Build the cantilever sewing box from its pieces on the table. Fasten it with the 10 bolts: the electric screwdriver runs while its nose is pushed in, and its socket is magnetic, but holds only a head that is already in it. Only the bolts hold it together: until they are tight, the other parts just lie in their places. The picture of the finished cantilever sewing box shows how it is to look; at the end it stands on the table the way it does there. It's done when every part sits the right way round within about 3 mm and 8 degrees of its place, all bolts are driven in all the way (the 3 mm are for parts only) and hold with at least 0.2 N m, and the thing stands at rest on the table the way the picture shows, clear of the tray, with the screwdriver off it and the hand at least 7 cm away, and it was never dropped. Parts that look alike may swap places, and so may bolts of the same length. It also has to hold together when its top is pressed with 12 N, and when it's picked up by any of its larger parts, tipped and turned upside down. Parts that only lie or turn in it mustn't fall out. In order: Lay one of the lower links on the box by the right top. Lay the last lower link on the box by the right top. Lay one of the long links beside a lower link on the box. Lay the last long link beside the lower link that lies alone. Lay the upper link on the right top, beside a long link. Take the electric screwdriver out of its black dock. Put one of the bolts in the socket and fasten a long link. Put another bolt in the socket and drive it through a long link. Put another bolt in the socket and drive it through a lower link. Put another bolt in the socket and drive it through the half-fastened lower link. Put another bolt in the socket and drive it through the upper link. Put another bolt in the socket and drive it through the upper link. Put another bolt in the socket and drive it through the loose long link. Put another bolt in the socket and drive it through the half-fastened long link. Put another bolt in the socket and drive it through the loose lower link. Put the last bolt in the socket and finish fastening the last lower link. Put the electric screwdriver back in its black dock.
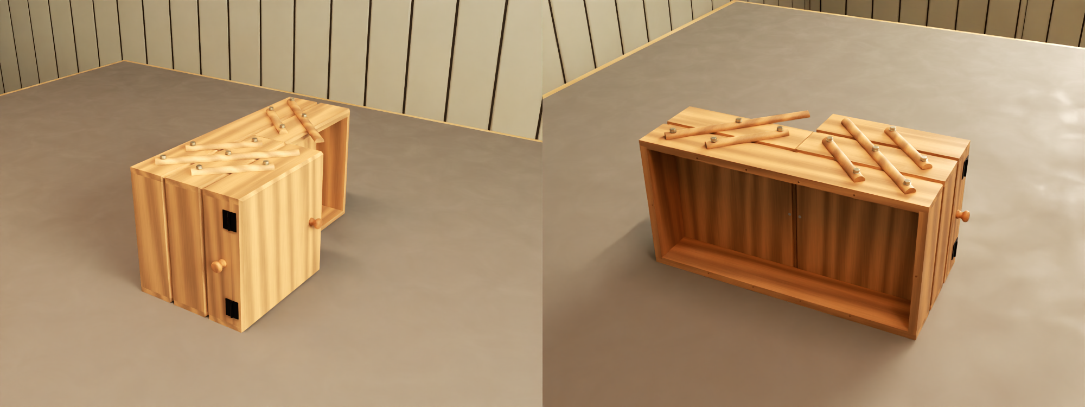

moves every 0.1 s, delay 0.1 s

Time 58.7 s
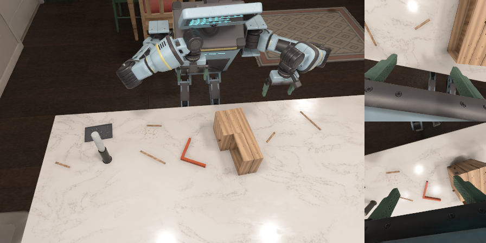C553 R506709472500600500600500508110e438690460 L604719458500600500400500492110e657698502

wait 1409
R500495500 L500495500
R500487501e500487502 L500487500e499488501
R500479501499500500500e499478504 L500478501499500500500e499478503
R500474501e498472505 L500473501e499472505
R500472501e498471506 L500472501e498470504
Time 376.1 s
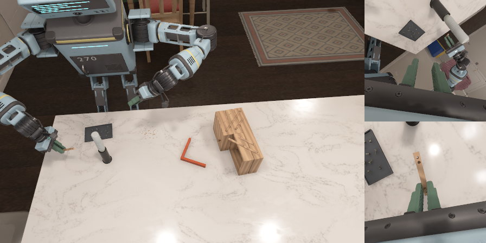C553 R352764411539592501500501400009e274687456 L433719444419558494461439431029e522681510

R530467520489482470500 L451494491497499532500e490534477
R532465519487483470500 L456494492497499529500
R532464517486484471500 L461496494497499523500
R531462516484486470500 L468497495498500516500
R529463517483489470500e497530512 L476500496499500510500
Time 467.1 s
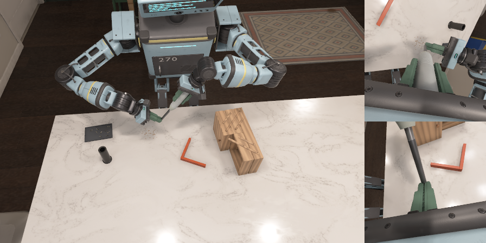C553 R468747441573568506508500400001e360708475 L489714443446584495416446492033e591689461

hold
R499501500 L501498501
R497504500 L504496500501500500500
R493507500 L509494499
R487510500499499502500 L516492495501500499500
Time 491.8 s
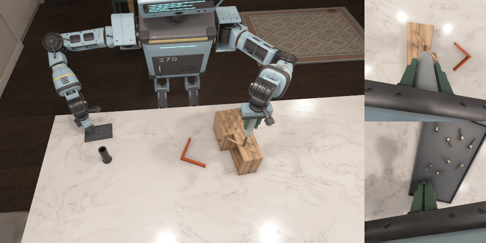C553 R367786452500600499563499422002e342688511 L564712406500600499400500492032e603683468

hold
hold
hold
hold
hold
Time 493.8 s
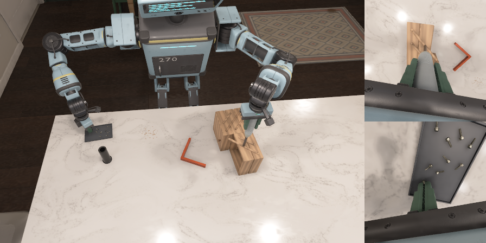C553 R367786452500600499563499422002e342688511 L564713406500600499400500492032e602683468

hold
hold
hold
hold
hold
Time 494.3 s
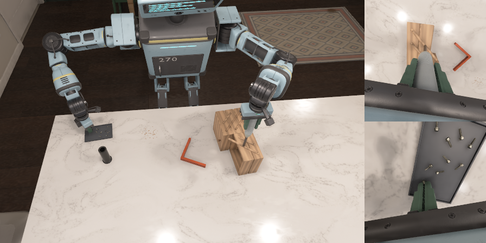C553 R367786452500600499563499422002e342688511 L564713406500600499400500492032e602683468

hold
hold
hold
hold
hold
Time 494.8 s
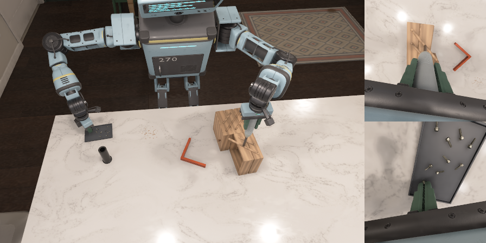C553 R367786452500600500563499422002e342688511 L564713406500600499400500492032e602683468

hold
hold
hold
hold
hold
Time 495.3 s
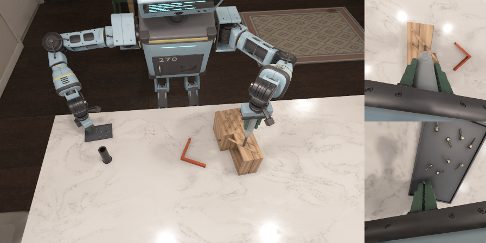C553 R367786452500600499563499422002e342688511 L564713406500600499400500492032e602683468

hold
hold
hold
hold
hold
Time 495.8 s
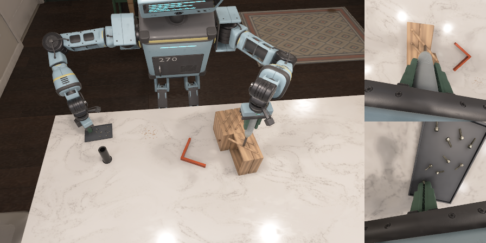C553 R367786452500600499563499422002e342688511 L564713406500600499400500492032e602683468

hold
hold
hold
hold
hold
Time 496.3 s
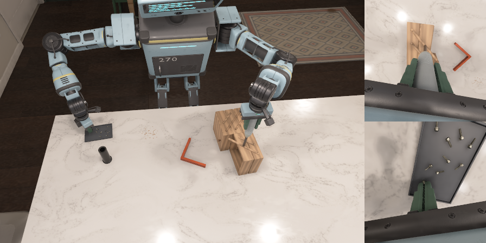C553 R367786452500600499563499422002e342688511 L564713406500600499400500492032e602683468

hold
hold
hold
hold
hold
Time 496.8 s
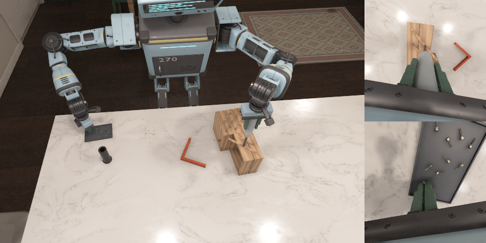C553 R367786452500600499563499422002e342688511 L564713406500600499400500492032e602683468

hold
hold
hold
hold
hold
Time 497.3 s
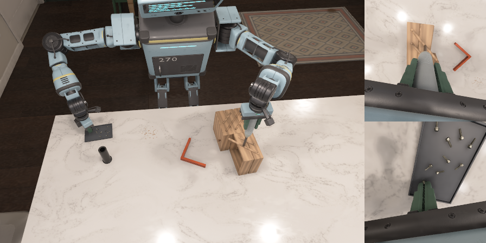C553 R367786452500600499563499422002e342688511 L564713406500600499400500492032e602683468

hold
hold
hold
hold
hold
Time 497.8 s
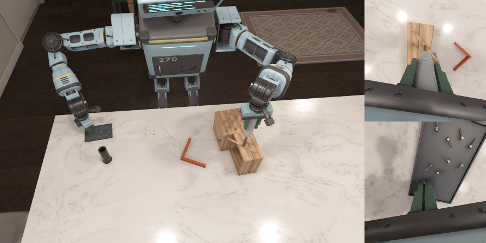C553 R367786452500600499563499422002e342688511 L564713406500600499400500492032e602683468

hold
hold
hold
hold
hold
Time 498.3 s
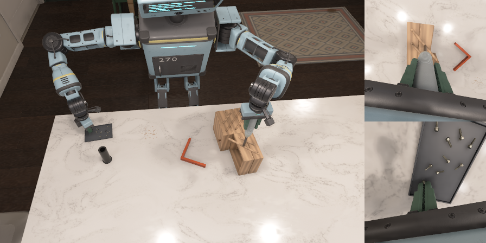C553 R367786452500600499563499422002e342688511 L564713406500600499400500492032e602683468

R500499500 L499497500501499500500e500495501
R501496500 L499484500501496500500e499482501
R501493500 L494477502500497501500e499475502
R500490500 L488475505499501503500e499477503
R502487498500501499500 L479483510499504505500e501483504
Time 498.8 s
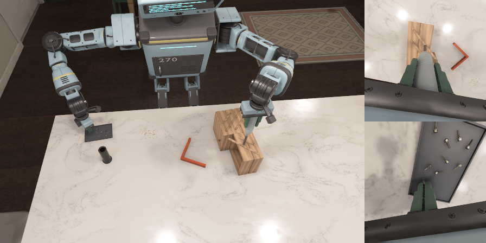C553 R368785452500600500563500423002e342687512 L563707406499600500401499489032e602677468

R508485495500502498500 L470490516499502507500
R517485491501503497500 L462496521500500508500
R525484484501505495500 L457498524499500510500e502503502
R534487480502506493500 L453503526500500511500
R542489477502507491500 L453504527500500512500
